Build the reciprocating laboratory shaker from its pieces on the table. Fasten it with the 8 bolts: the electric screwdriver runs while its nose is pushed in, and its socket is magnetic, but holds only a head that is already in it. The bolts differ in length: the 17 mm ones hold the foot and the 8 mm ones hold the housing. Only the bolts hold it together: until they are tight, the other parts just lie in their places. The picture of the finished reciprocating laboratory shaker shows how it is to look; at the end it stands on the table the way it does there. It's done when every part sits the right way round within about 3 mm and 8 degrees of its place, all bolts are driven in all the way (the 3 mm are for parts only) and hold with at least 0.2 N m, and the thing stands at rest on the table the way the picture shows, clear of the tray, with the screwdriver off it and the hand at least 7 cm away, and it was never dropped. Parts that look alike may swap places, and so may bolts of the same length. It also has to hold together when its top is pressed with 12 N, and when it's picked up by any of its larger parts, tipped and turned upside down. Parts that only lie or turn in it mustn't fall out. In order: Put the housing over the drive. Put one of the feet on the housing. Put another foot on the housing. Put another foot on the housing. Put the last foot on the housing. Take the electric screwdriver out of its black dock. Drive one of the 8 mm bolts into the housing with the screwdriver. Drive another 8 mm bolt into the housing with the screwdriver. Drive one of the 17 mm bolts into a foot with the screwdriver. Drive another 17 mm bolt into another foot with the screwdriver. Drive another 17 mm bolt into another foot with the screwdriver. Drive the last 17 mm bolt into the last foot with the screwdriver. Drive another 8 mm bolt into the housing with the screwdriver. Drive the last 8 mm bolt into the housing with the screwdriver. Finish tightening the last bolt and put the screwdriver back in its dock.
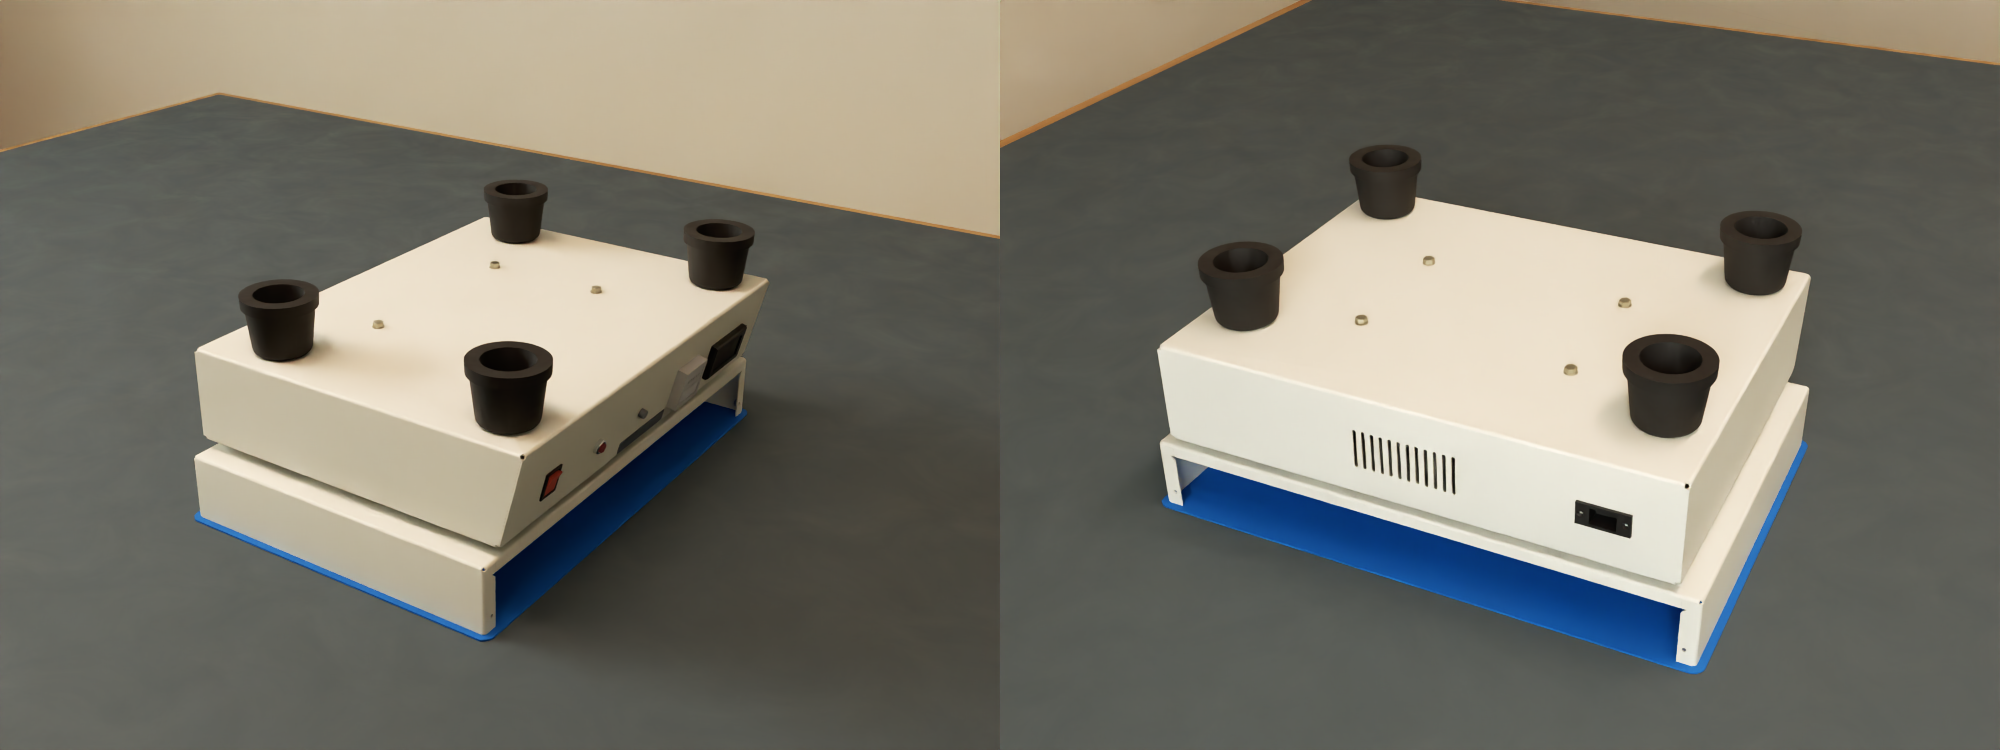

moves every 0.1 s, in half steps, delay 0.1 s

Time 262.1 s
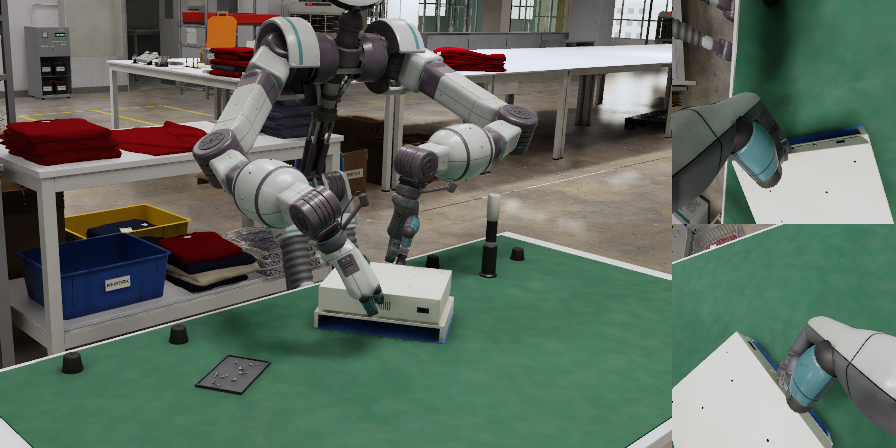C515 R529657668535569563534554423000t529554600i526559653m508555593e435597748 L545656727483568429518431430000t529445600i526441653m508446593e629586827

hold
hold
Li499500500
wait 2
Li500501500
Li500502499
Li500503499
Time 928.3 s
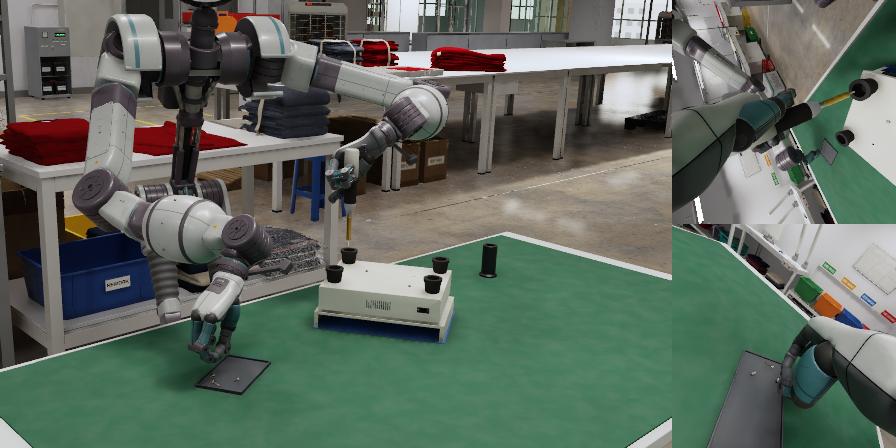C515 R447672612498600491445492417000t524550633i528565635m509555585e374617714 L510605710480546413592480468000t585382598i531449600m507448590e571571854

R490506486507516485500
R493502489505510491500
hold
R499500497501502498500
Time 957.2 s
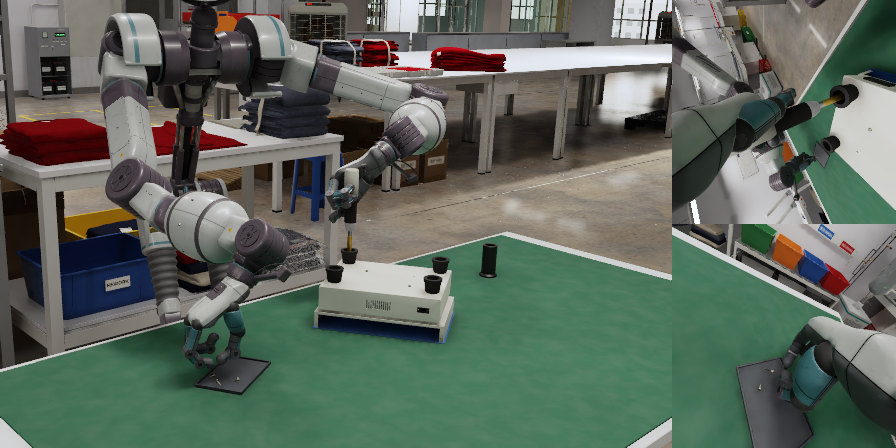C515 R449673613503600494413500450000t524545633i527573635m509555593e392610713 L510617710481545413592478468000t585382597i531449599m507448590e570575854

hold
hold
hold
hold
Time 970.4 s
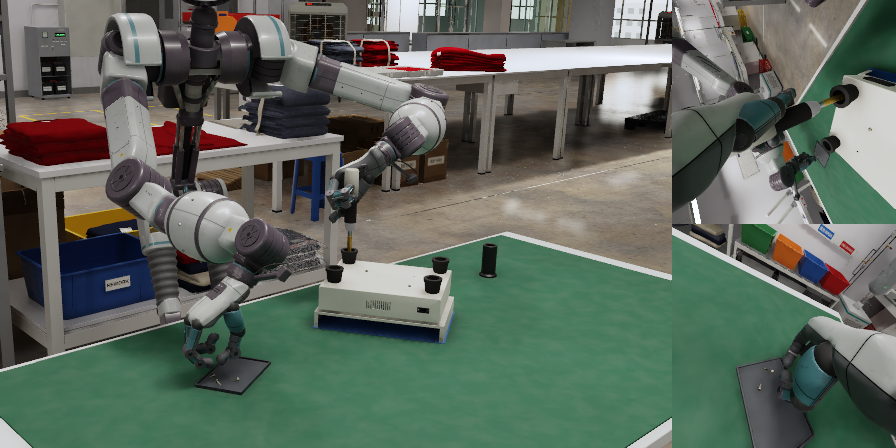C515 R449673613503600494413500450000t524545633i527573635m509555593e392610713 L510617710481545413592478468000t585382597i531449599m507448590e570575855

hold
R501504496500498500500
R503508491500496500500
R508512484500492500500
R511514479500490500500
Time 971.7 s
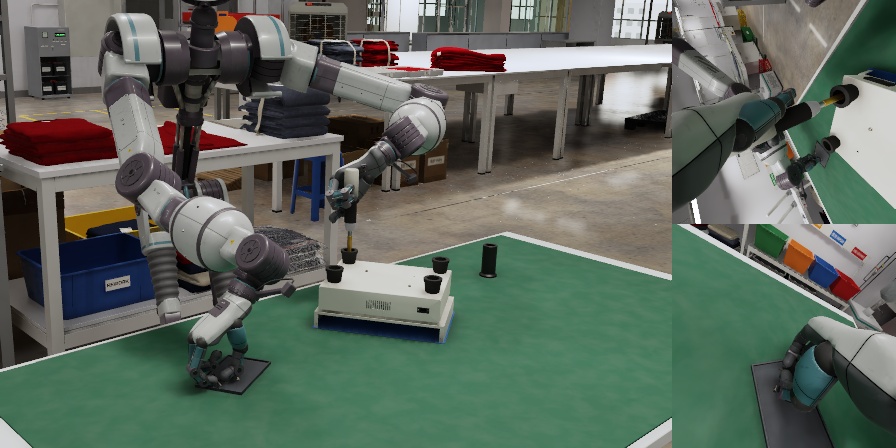C515 R451680608504600494417500444000t524545633i527572635m509555593e398607713 L510617710481545413592478468000t585382597i531449599m507448590e570575855

R500506500
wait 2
Ri499500501
hold
Ri499501502
Rt500502500i500499501
Rt500505500i500496501
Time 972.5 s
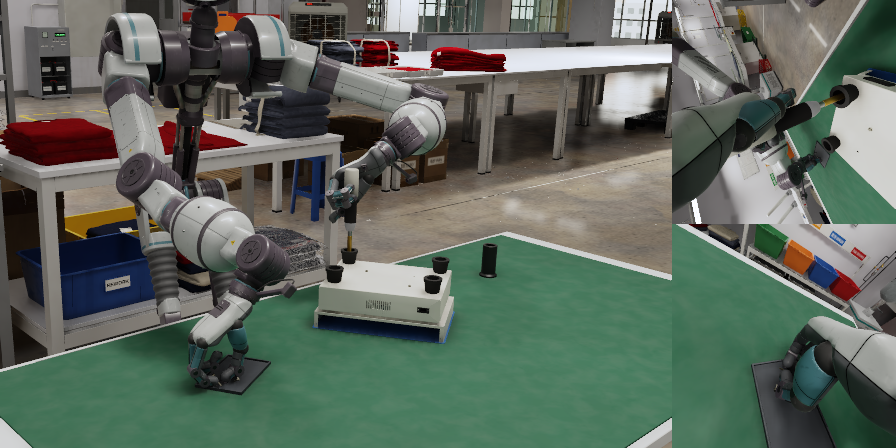C515 R451680608504600493417499444000t524546633i527571635m509555593e398607713 L510617710481545413592478468000t585382597i531449599m507448590e570575855

Ri501495500
Rt500504500i501495500
Rt500499500i500499500
Rt500501499i500498499m500500498
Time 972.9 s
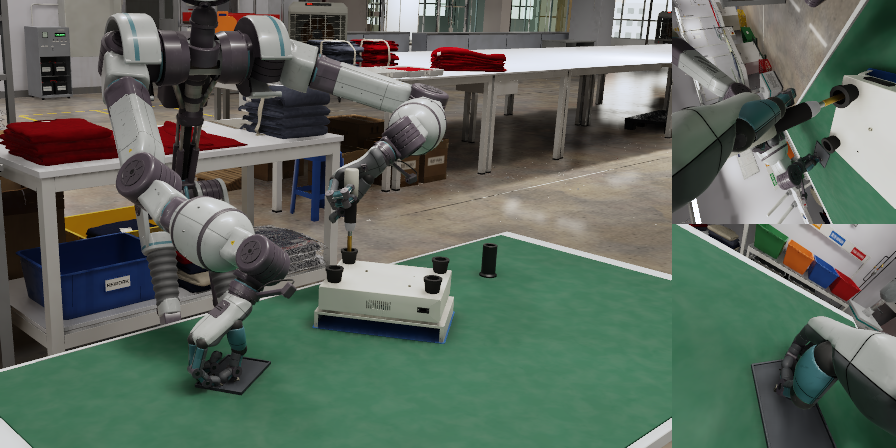C515 R451680608504600493417499444000t524549633i528567635m509555593e398607713 L510617710481545413592478468000t585382597i531449599m507448590e570575855

Rt500502499m500499496
hold
Rm500500496
Rm500500496
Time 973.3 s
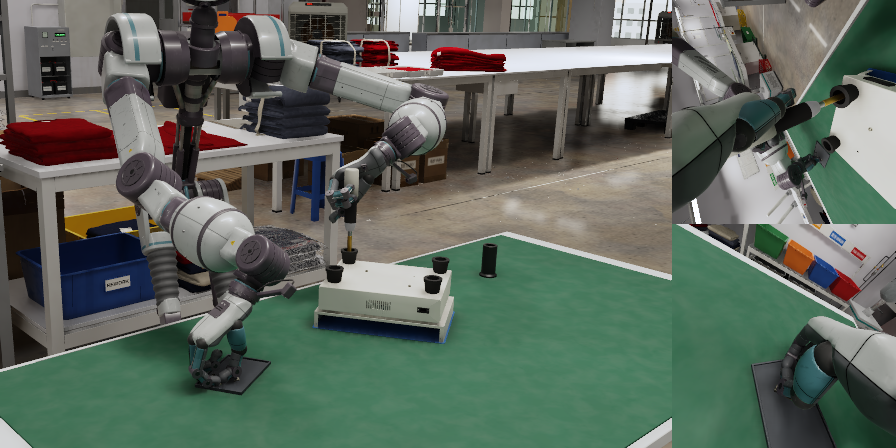C515 R451680608504600494417499444000t524550633i528567635m509554589e398607713 L510617710481545413592478468000t585382597i531449599m507448590e570575855

hold
R502500501m500500497
R500494500
R500488500
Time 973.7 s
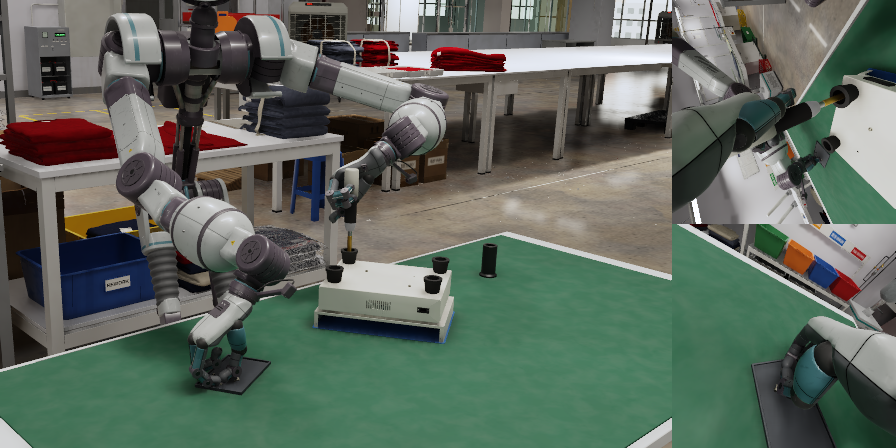C515 R452679608504600494417500444000t524550633i528566635m509554585e398607713 L510617710481545413592478468000t585382597i531449599m507448590e570575855

R497482501
R495480509
R491478514
R485478520
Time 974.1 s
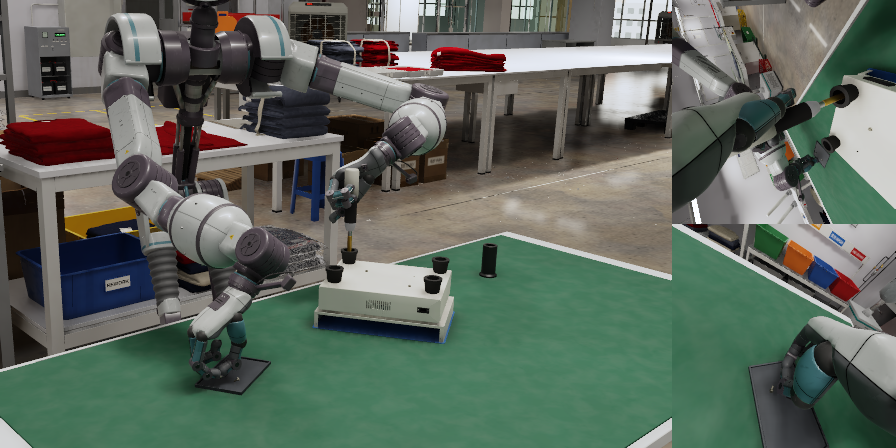C515 R451675609504600494417500444000t524550633i528566635m509554585e394609713 L510617710481545413592478468000t585382597i531449599m507448590e570575855

R487480521
R489488515502500501500
hold
hold
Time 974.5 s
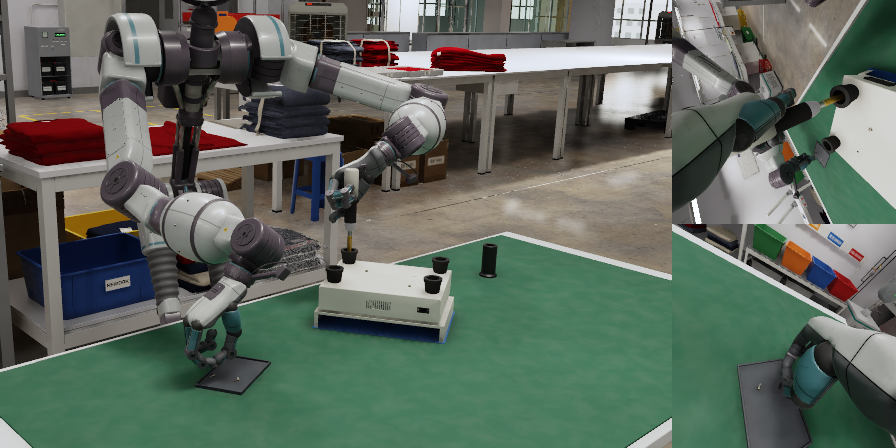C515 R448672612504600494417500444000t524550633i528566635m509554585e388612714 L510617710481545413592478468000t585382597i531449599m507448590e570575855

hold
hold
hold
hold
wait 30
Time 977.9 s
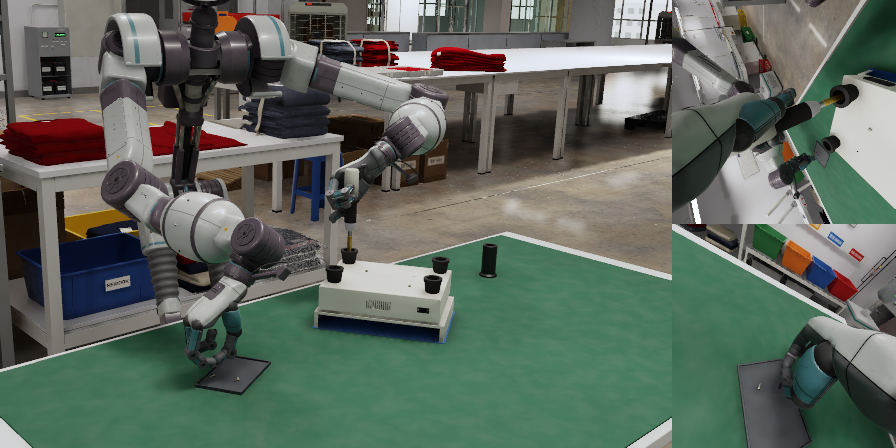C515 R449672612504600494417500444000t524550633i528566635m509554585e389611714 L510617710481545413592478468000t585382597i531449599m507448590e570575855

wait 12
R500498500
R502490501499498502500
R503484505496494505500
R506480513493488508500
R506482519491482514500
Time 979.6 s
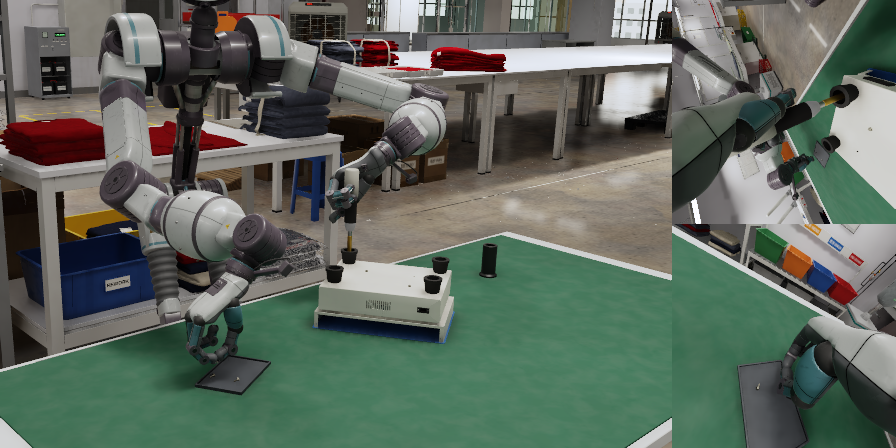C515 R449670613501600492420496440000t524550633i528566635m509554585e387612714 L510617710481545413592478468000t585382597i531449599m507448590e570575855

R509484524488476517500
R511488529487472521500
R513490532484470522500e459520503
R513492532484470522500
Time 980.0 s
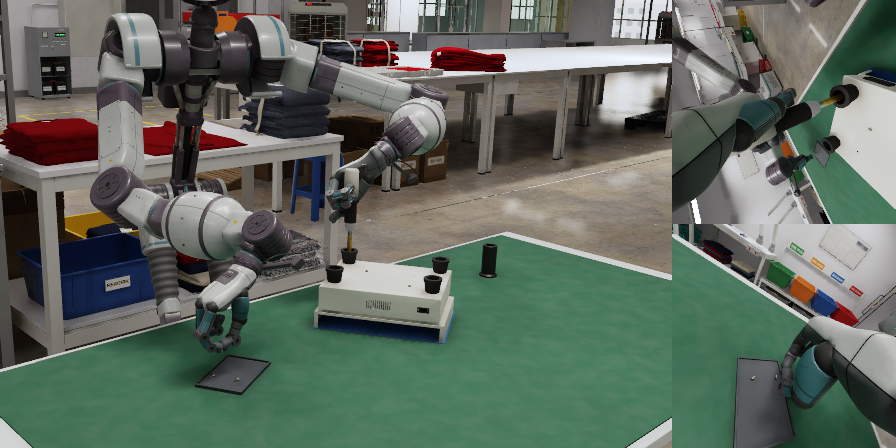C515 R451666618490598481434479428000t524550633i528566635m509554585e380616715 L510617710481545413592478468000t585382597i531449599m507448590e570575855

R510494533484470522500
R511492531485470520500
R511492531486470523500
R510494533486470523500 L500498500500500500500
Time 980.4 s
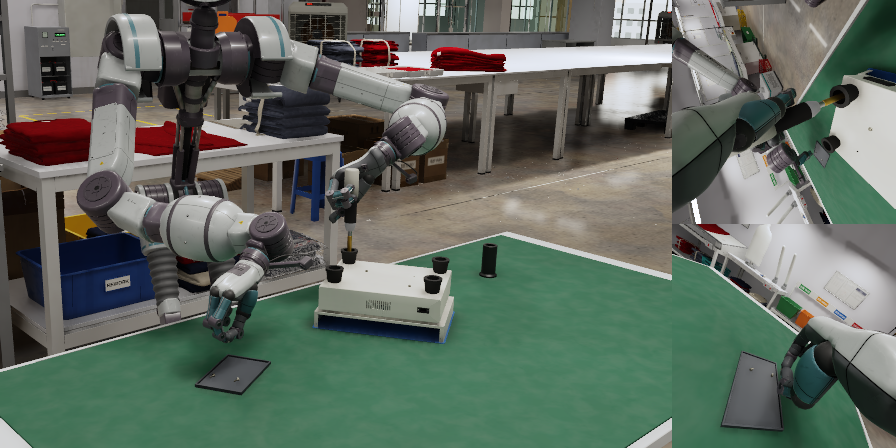C515 R453664624480592467455461419000t524550633i528566635m509554585e372619716 L510617710481545413592478468000t585382597i531449599m507448590e570575855

R510492533484470522500 L501496498
R508494532484470522500e457498496 L499490497501500498500
R508494532484470522500 L499482497503500497500
R508492532485470520500 L499470497e506478496
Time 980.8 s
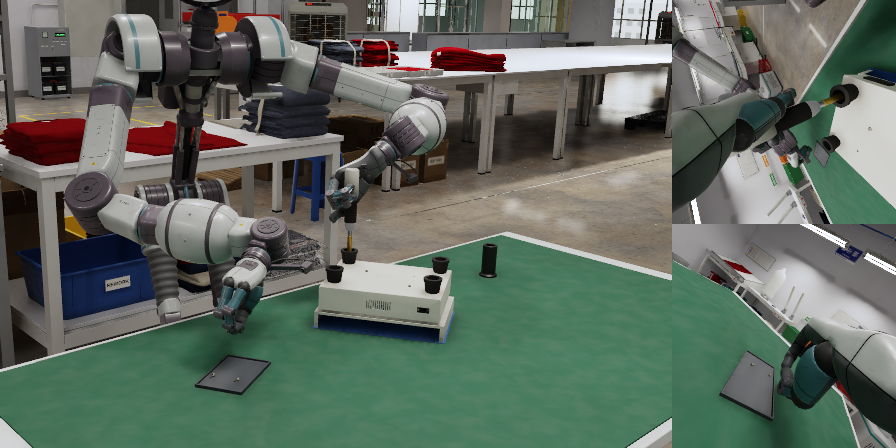C515 R455662630475584452481447418000t524550633i528566635m509554585e364619715 L510615709481545413592478468000t585382598i531449599m507448590e570574854

R508494532485470520500 L500460500
R508494532484470522500 L497452495503498499500
R507494534484470522500 L494448485504494499500
R507494534486468523500e459484490 L488456466506488500500
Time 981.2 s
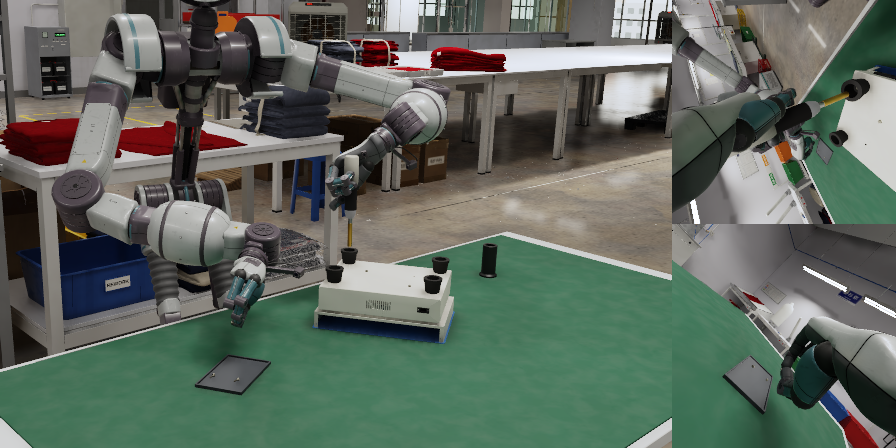C515 R457660638475572435510435424000t524550633i528566635m509554585e356618714 L510605707484547413593478470000t585382598i531449599m507448590e571570852

R506494532486470523500 L483468446509482499500
R505494529484470522500 L473486425511476499500e496478425
R506496532485470520500 L468502407513470500500
R504494531485468520500 L466512400515466501500
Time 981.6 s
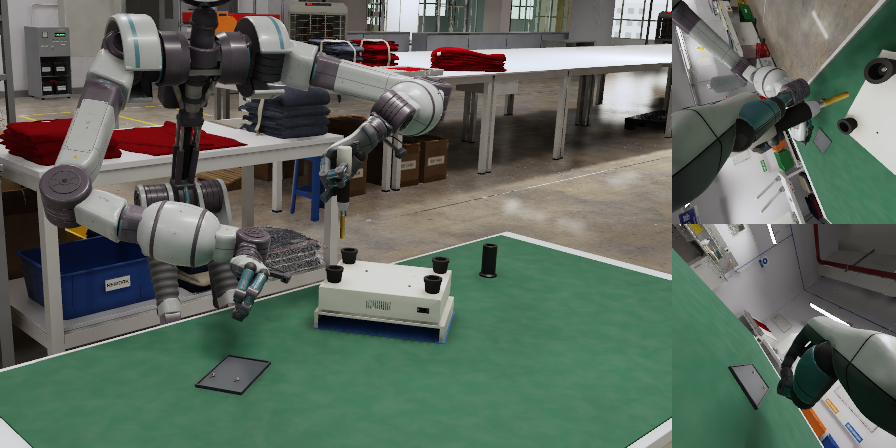C515 R458658644479560423536431437000t524550633i528566635m509554585e348615713 L505604691499553415597480486000t585382598i531449599m507448590e570567838

R504492531485468520500 L465514397515464501500e478476391
R503492528484470522500 L465510397515464499500
R507494530484470522500e467472487 L463510397515464499500
R507494530484470522500 L463512397513464500500
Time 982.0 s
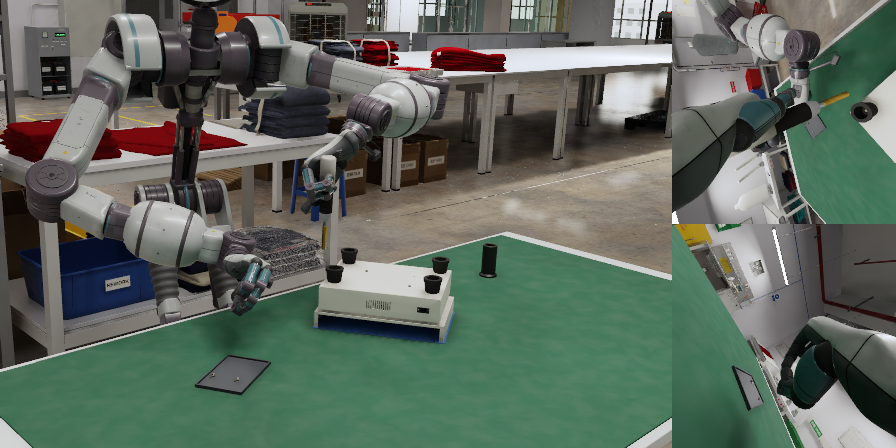C515 R460656650489548413559432455000t524550633i528566635m509554585e341611711 L499607670518561423598480508000t585382598i531449599m507448590e564563815

R505494529486470523500 L463514397513464500500
R502494530486468523500 L464514395515464501500e438486384
R503492528484468522500 L464516395515466501500
R503494528485468520500 L464518395515466499500
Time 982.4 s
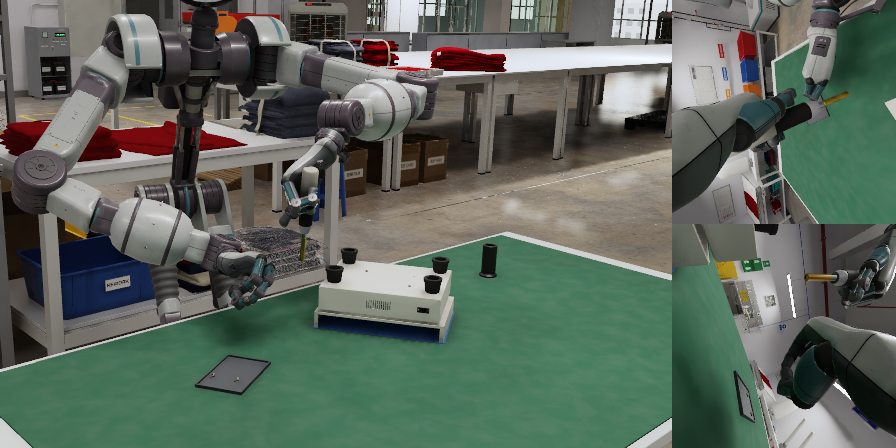C515 R461655655500538408575439474000t524550633i528566635m509554585e334605709 L494610651533567434594480526000t585382598i531449599m507448590e552560791

R504492527487470521500t501501499e468462489 L464516395513464498500
R504490527486470523500i500499500 L466512400513466500500
R504490527484468522500 L471512410511470499500
R505492529484468522500 L477512431508476501500
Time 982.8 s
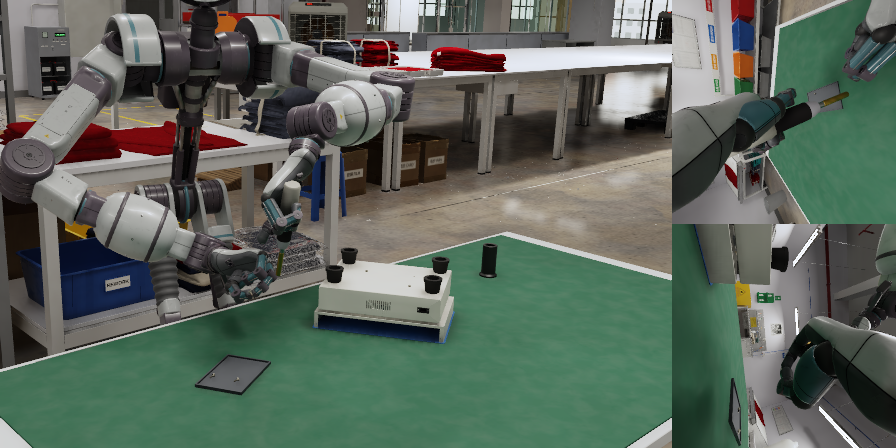C515 R462653662517527405587451501000t525550632i528566635m509554585e328598707 L488615630548573451585476547000t585382598i531449599m507448590e534559770

R504492527484468522500 L484506452506484500500
R506490527486468523500e475456487 L492500474504490499500
R506490527486468523500
R506488525484470522500 L500500500
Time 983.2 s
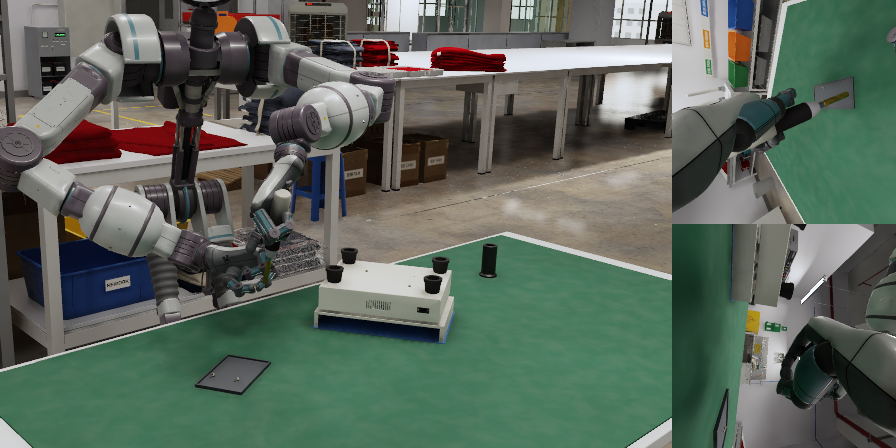C515 R464651667531521407591465522000t525550632i528566635m509554585e323590705 L486615625551574456582474551000t585382598i531449599m507448590e525559763

R506490527484470522500
R505490523487470521500
R504492518489474520500e487460489 L498498499499500502500
R504492514490478516500t500501500
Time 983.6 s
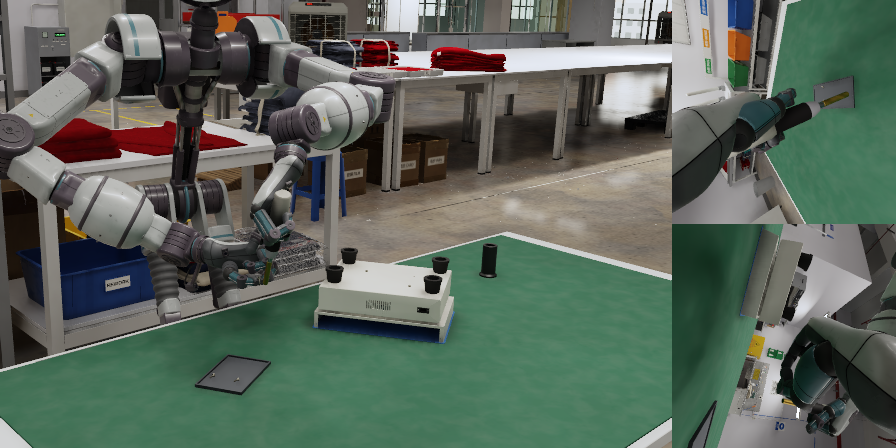C515 R466649673547517414588484545000t525550632i528566635m509554585e319583703 L486615625551574455582475552000t585382598i531449599m507448590e525559763

R505492510492484510500
R501494504496492505500 L501498503
R501498503
hold
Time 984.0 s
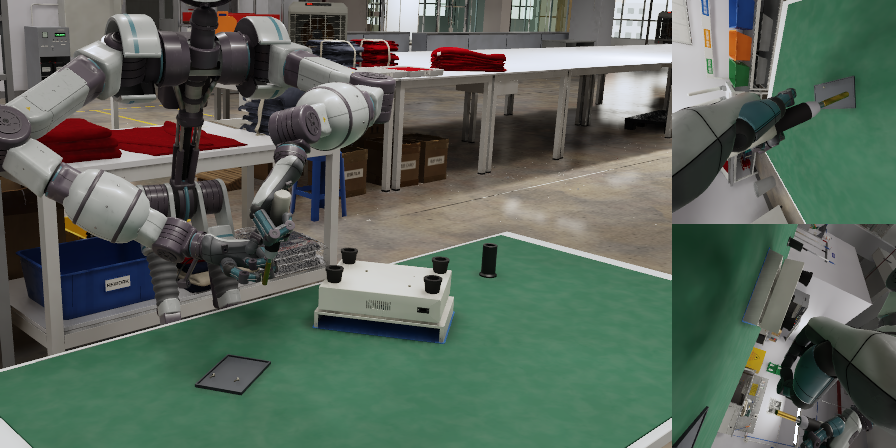C515 R466648674551517416586488550000t525550633i528566635m509554585e318581703 L487615625551574455582475552000t585382598i531449599m507448590e525559763

hold
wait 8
Ri500498499
hold
hold
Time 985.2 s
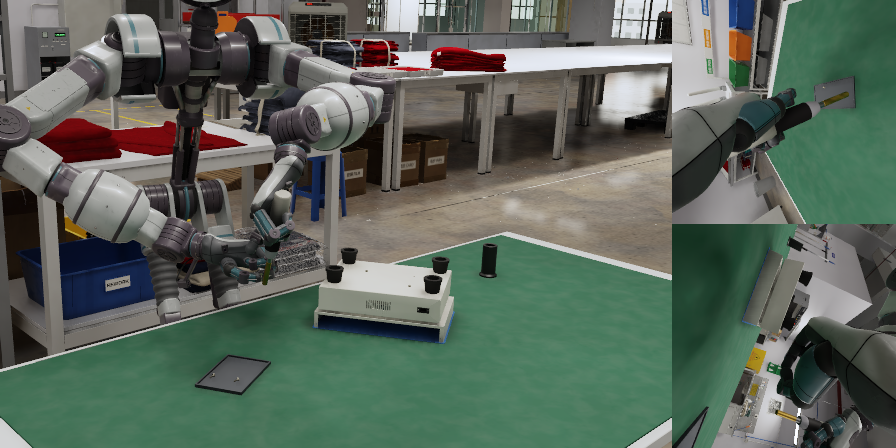C515 R466649674551517416586488550000t525550633i528565635m509554585e318581703 L486615625551574455582475552000t585382598i531449599m507448590e525559763

hold
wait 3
Rt499502499
hold
hold
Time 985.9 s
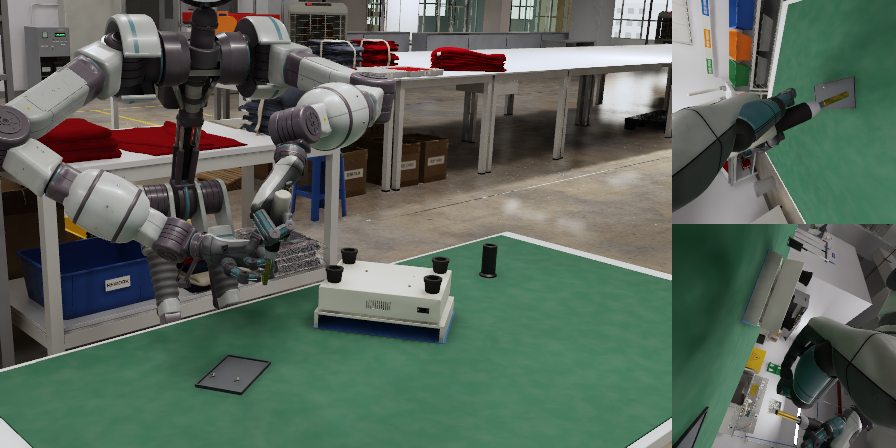C515 R466649674551517416586488550000t524550633i528565635m509554585e318581703 L486615625551574455582475552000t585382598i531449599m507448590e525559763

Rt500502499
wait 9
Rt501502499
hold
hold
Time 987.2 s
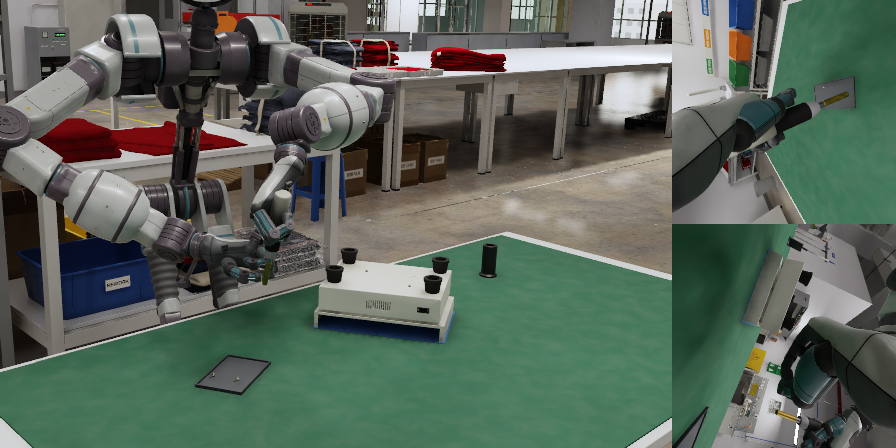C515 R466649674551517416586488550000t524550633i528565635m509554585e318581703 L486615625551574455582475552000t585382598i531449599m507448590e525559763

hold
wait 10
Ri500499500
hold
hold
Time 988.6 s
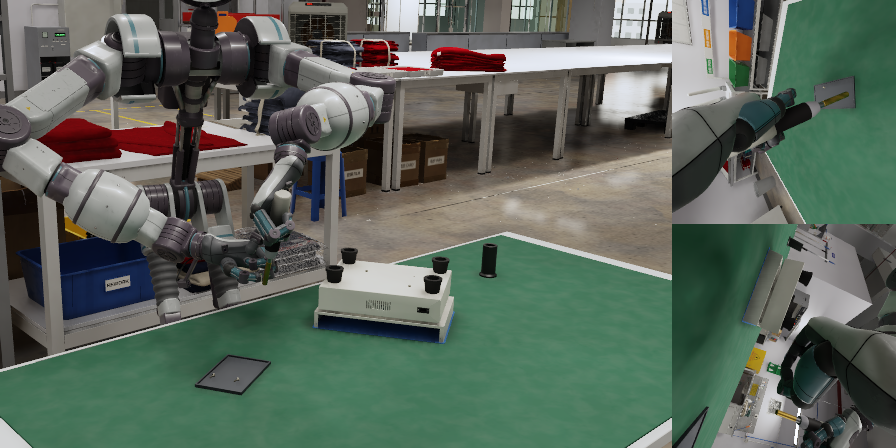C515 R466649674551517416586488550000t524550633i528565635m509554585e318581703 L486615625551574455582475552000t585382598i531449599m507448590e525559763

hold
hold
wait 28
R499500497
R501498492 L499496502502496501500
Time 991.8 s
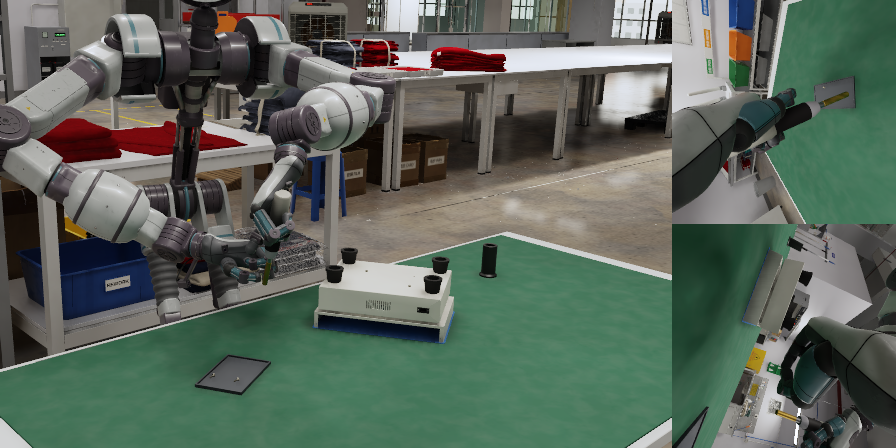C515 R466649674551517416586488550000t524550633i528566635m509554585e318581703 L486615625551574455582475552000t585382598i531449599m507448590e525559763

R501498484 L501496504503492497500e496484494
R504498470 L502494507504484493500
R505500455e508492494 L504494508503478491500
R505500442 L504494508504474489500
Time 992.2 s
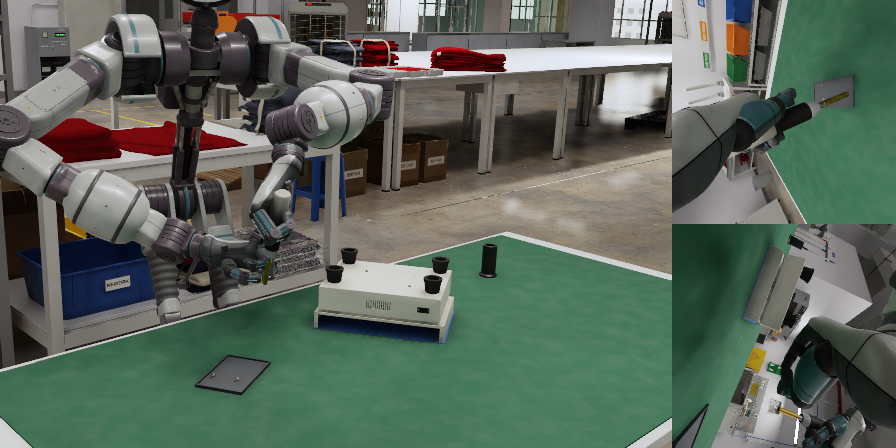C515 R467649668551517416586488550000t524550633i528566635m509554585e319580702 L487615626558572462575471559000t585382598i531449599m507448590e524556761

R507502437 L504494508506476489500
R507504435e518494491 L500498506504482493500
R507504437 L501498504504488495500
R507502443
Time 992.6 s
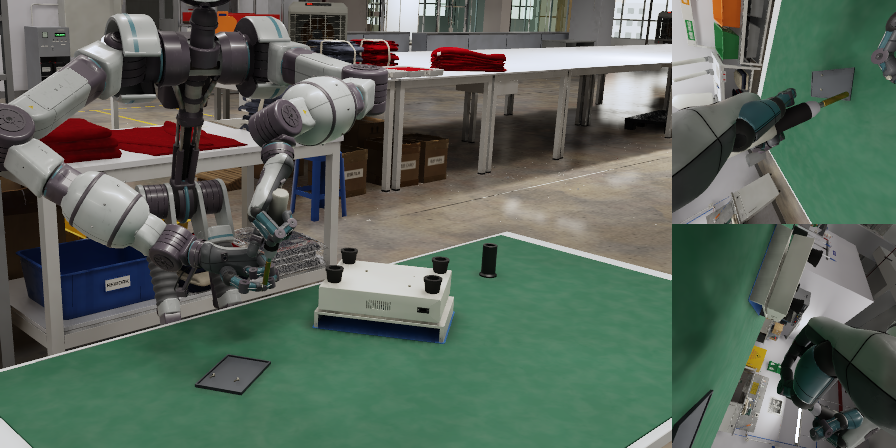C515 R468649657551516416586488550000t524550633i528566635m509554585e323579700 L488614628566569471566466567000t585382598i531449599m507448590e520554759

R505504455
R505500468
R503498480
R501500490
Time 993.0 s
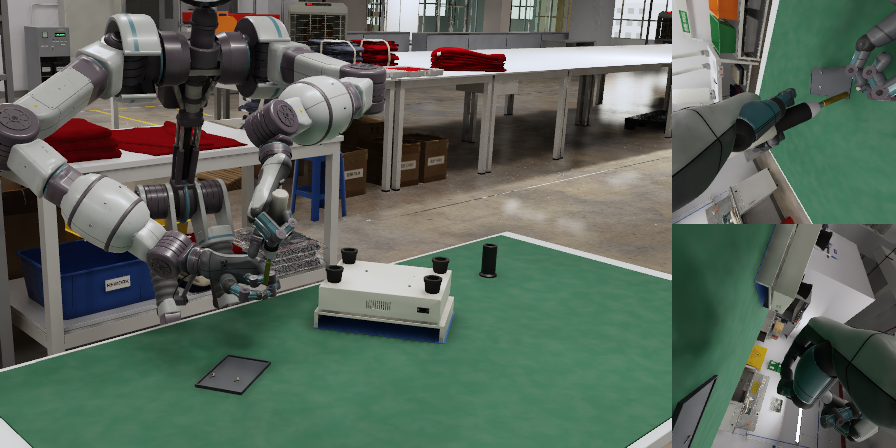C515 R469650648551517416586488550000t524550633i528566635m509554585e325579700 L489614628567569472564464568000t585382598i531449599m507448590e520554758

L499498502
hold
L499498502499498502500
hold
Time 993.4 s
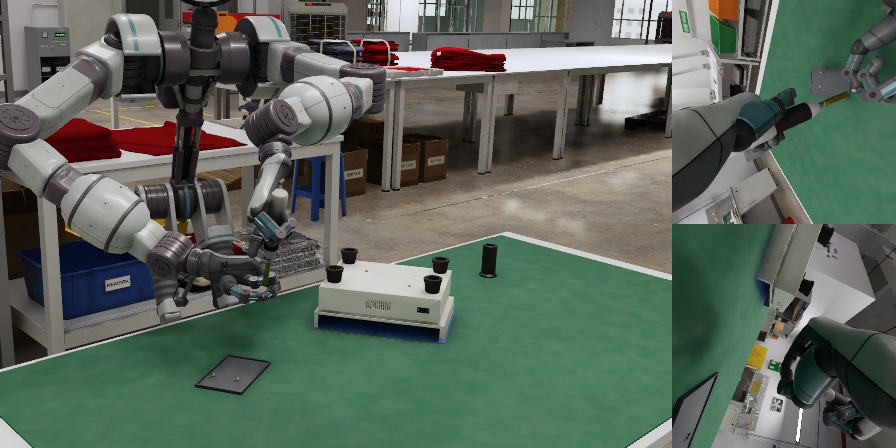C515 R470650647551517416586488550000t524550633i528566635m509554585e325579700 L488614628567569472564465569000t585382598i531449599m507448590e520554759

Ri500498499
hold
hold
hold
